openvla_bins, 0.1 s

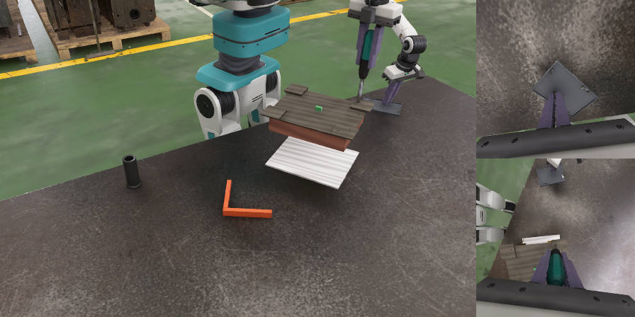R 360 -274 1180, 2 80 61, 72 41 -56, 27. L 577 -222 1623, -10 65 76, -90 27 -35, 4. Base. Camera 802, 0 -81 -59

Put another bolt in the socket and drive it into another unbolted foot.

128 128 128 128 128 128 0 128 128 129 116 132 122 0 128 128 128
